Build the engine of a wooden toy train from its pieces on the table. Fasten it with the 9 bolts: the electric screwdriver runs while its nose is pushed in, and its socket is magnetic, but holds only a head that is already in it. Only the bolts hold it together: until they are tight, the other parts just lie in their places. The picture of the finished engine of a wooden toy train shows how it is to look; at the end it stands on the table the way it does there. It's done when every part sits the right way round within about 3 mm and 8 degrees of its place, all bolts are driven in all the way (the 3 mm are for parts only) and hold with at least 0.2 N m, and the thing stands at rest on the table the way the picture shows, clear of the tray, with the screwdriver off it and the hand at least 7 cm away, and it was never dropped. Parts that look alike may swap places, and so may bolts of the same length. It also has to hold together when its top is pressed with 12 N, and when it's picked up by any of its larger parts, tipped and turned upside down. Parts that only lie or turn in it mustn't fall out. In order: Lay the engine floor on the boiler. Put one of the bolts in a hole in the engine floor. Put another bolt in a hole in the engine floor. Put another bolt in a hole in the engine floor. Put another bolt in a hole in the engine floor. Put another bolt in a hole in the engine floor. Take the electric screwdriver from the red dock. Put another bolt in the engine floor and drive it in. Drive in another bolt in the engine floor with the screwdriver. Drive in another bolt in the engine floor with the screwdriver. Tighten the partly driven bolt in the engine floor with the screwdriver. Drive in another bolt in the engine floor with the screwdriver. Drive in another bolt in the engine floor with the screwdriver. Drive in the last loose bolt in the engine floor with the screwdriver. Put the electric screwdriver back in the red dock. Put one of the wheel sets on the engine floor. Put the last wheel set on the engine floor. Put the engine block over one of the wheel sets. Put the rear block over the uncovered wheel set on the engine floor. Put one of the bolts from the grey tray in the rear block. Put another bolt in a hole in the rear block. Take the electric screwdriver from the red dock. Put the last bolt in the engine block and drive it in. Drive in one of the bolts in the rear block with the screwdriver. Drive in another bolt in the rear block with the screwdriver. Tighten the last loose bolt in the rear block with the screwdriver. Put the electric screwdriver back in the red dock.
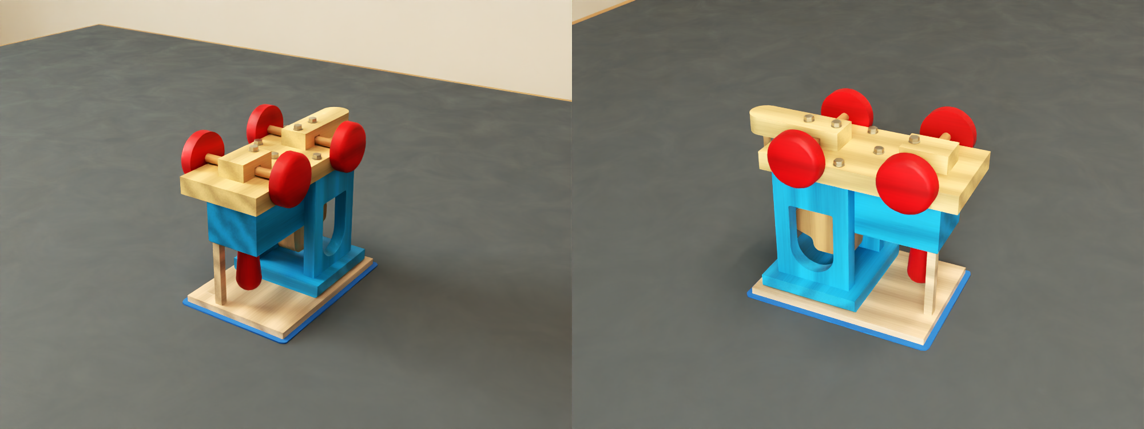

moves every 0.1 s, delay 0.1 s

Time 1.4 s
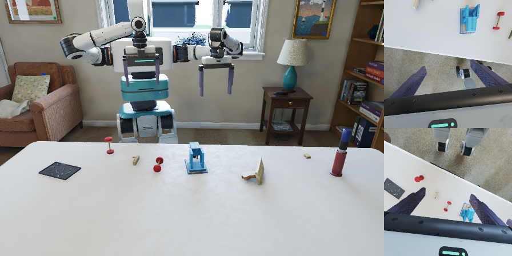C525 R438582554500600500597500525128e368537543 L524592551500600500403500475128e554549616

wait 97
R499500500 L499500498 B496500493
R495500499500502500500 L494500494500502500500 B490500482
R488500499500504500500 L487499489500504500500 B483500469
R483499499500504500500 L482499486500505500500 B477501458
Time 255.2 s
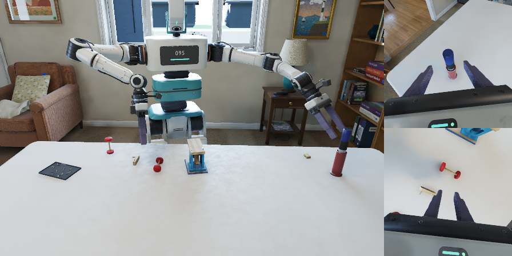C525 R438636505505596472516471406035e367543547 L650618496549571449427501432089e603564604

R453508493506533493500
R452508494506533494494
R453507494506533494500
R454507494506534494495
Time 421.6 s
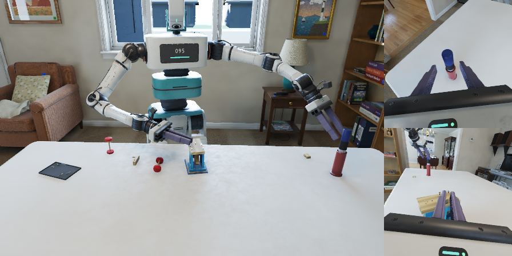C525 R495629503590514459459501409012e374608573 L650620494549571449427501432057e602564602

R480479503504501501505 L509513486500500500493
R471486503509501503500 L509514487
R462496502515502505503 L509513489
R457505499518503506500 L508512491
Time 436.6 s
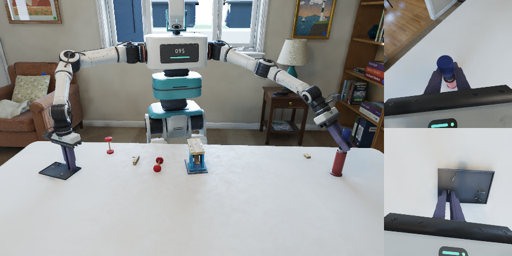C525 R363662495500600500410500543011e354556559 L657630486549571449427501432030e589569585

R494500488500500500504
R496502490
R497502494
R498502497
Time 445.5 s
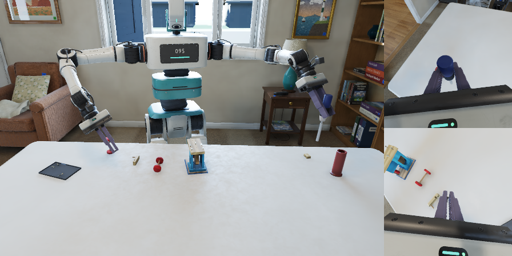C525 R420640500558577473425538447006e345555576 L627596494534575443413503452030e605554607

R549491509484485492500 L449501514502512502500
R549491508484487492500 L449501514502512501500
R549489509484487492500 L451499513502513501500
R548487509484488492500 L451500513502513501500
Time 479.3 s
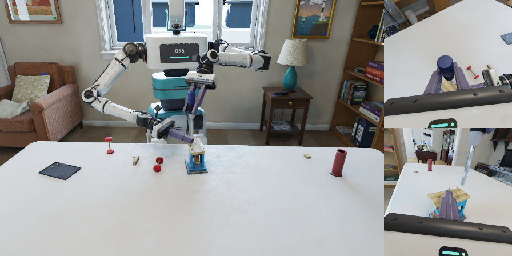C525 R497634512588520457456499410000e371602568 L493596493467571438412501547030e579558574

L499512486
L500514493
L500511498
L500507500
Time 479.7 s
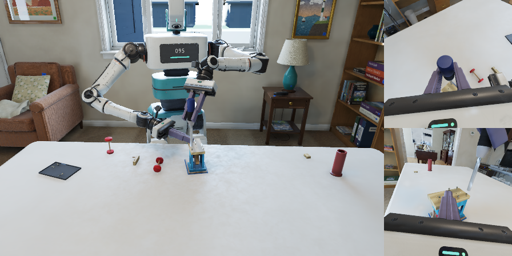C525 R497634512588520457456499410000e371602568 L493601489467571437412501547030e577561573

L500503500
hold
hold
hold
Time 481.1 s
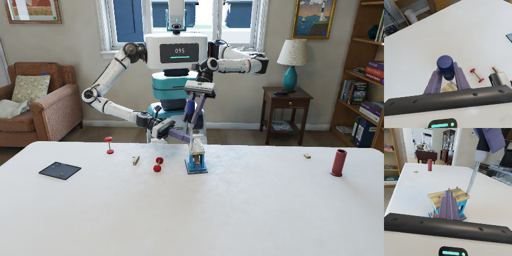C525 R497634512588520457456499410000e371602568 L493603489467571437412501547030e577561573

hold
L500502500
L501502500
L501503501
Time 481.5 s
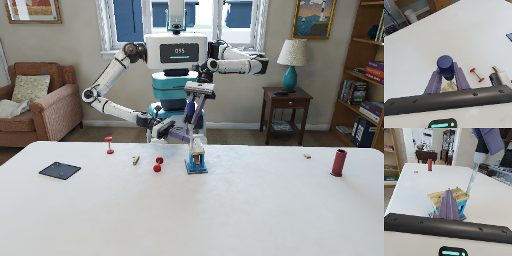C525 R497634512588520457456499410000e371602568 L493603489467571437412501547030e577562573

L501504501
L501505500
L501506500
L501506500
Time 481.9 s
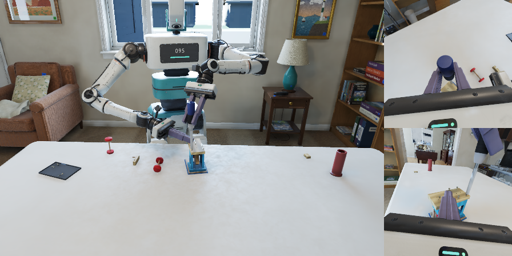C525 R497634512588520457456499410000e371602568 L493604490467571437412501547030e578562573

L501507500
L500507500
L500507500
L500507500
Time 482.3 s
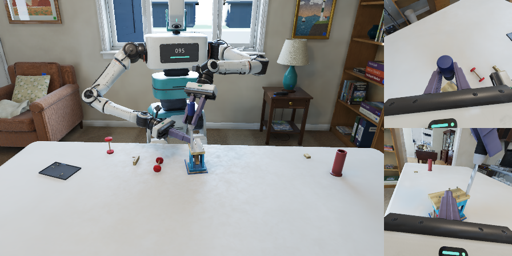C525 R497634512588520457456499410000e371602568 L493604490467570437412501547030e578563573

hold
hold
hold
hold
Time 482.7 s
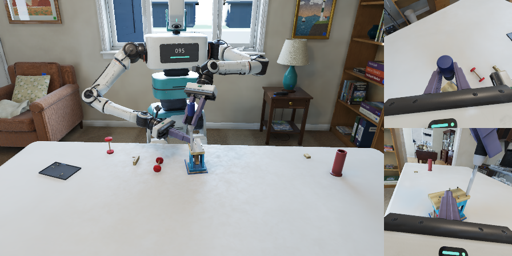C525 R497634512588520457456499410000e371602568 L493605490467571437412501547030e578563573

hold
hold
L500505500
hold
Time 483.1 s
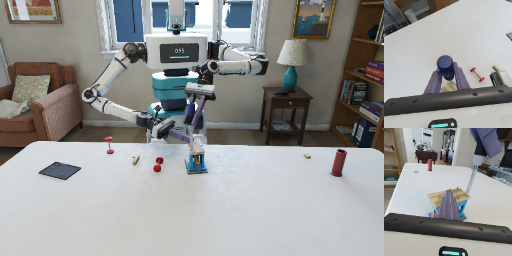C525 R497634512588520457456499410000e371602568 L493605490467571437412501547030e578563573

hold
hold
hold
hold
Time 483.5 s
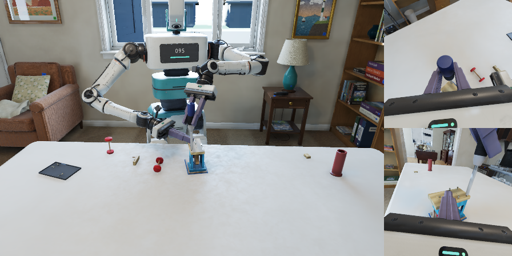C525 R497634512588520457456499410000e371602568 L493605490467571437412501547030e578563573

hold
L500505500
L500506500
hold
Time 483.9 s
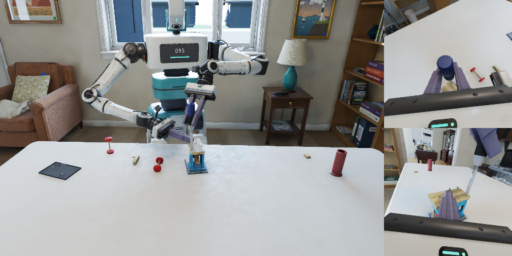C525 R497634512588520457456499410000e371602568 L493605490467571437412501547030e578563573

hold
hold
hold
hold
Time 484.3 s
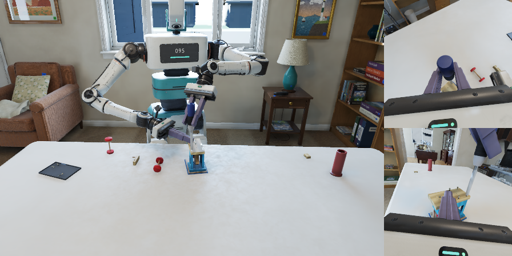C525 R497634512588520457456499410000e371602568 L493605490467571437412501547030e578563573

hold
hold
hold
hold
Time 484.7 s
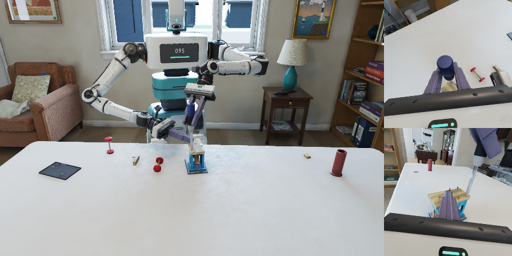C525 R497634512588520457456499410000e371602568 L493605490467571437412501547030e578563573

hold
L501502499
L501500499
L501500499
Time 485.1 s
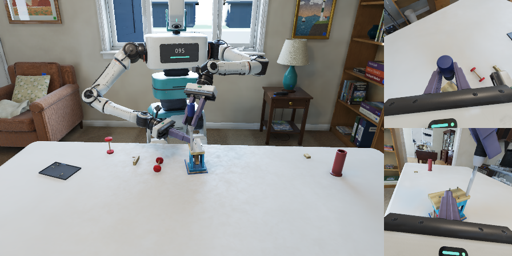C525 R497634512588520457456499410000e371602568 L493605490467571437412501547030e578563573

hold
hold
hold
L500501500
L500503500
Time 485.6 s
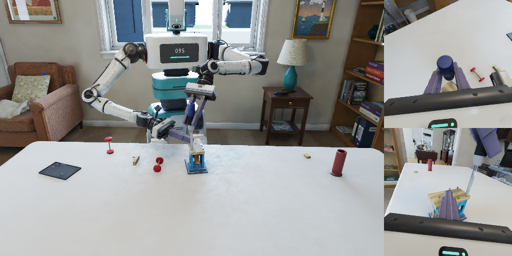C525 R497634512588520457456499410000e371602568 L493605490467571437412501547030e578563573

L499506500
L500507500
L500506500
hold
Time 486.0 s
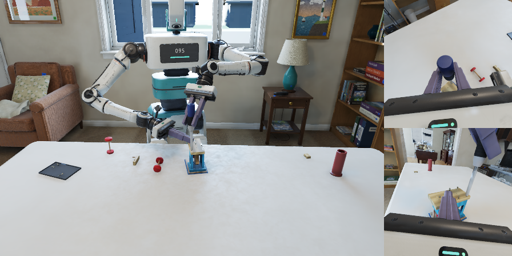C525 R497634512588520457456499410000e371602568 L493605490467571437412501547030e578563573

hold
hold
L500506500
hold
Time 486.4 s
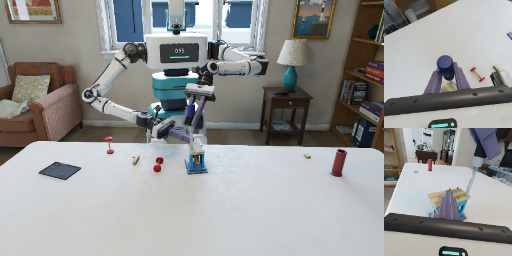C525 R497634512588520457456499410000e371602568 L493606490467571437412501547030e578563573

L500506500
hold
L500506500
hold
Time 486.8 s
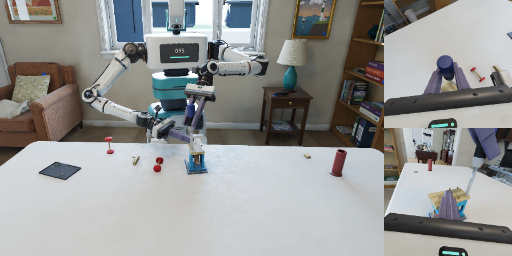C525 R497634512588520457456499410000e371602568 L493606490467571437412501547030e578563573

L500506499
hold
hold
hold
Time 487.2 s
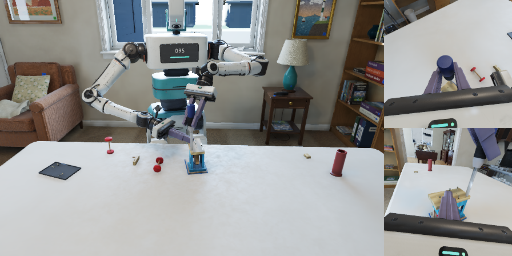C525 R497634512588520457456499410000e371602568 L493606490467571437412501547030e577563573

L500506500
hold
hold
L500507500
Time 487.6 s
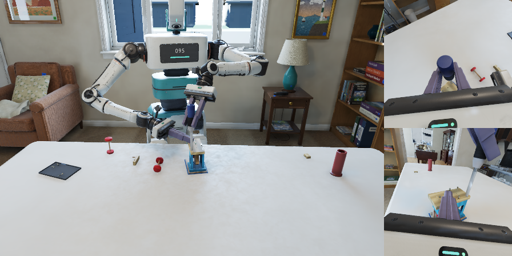C525 R497634512588520457456499410000e371602568 L493606490467571437412501547030e578563573

hold
hold
L500506499
hold
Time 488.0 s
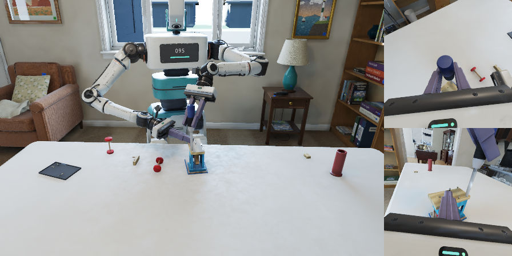C525 R497634512588520457456499410000e371602568 L493606490467571437412501547030e578564573

hold
hold
hold
hold
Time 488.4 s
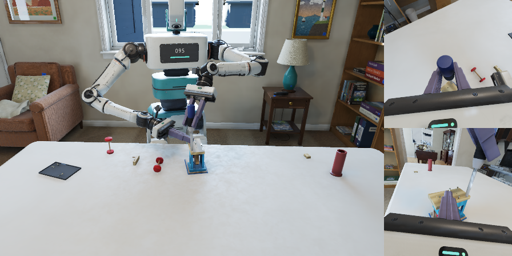C525 R497634512588520457456499410000e371602568 L493607490468571437412501547030e577564573

L500506500501501500500
hold
hold
hold
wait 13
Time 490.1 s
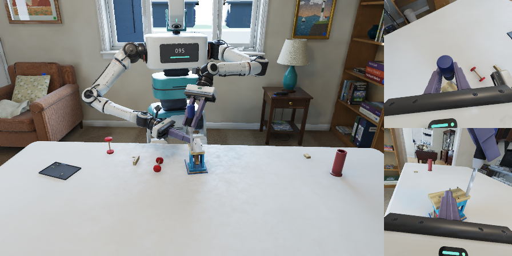C525 R497634512588520457456499410000e371602568 L493607490467571437412501548030e578563573

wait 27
L500503500
L500501500
L500498500
L500495500
L500490500
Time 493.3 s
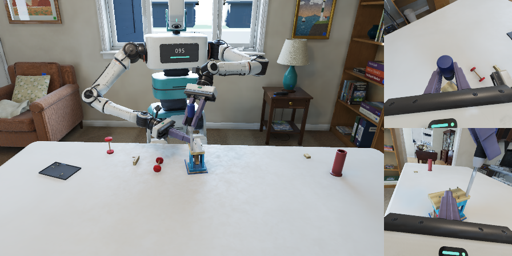C525 R497634512588520457456499410000e371602568 L493606490467571438412501548030e578563573

L500484501
L499485509
L497491517
L497498519
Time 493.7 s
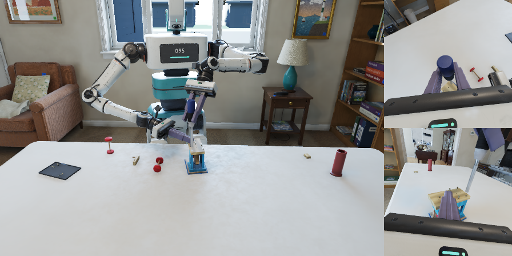C525 R497634512588520457456499410000e371602568 L493601492467571438412501548030e579560574

L497503518
L499507512
L500508504
L500506500
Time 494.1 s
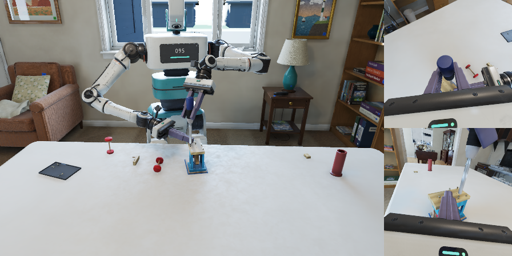C525 R497634512588520457456499410000e371602568 L492602499467571438412501547030e580561575

L500504500
L500503501
L500503501
L500505500
